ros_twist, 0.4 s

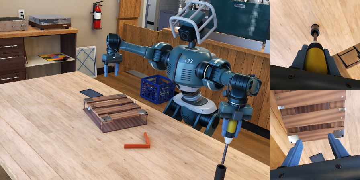R 420 -258 252, 1 0 -100, 99 -13 1, 59. L 497 568 270, 1 0 -100, -71 70 -1, 35. Base. Camera 1475 1026 803, -65 -67 -36, -73 68 8

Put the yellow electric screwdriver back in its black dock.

right_twist: {linear: {x: 0.000, y: 0.000, z: 0.000}, angular: {x: 0.00, y: 0.00, z: 0.00}}
right_gripper: {position: 0.059}
left_twist: {linear: {x: 0.000, y: -0.007, z: -0.134}, angular: {x: 0.03, y: -0.01, z: 0.00}}
left_gripper: {position: 0.000}
cmd_vel: {linear: {x: 0.000, y: 0.000}, angular: {z: 0.000}}
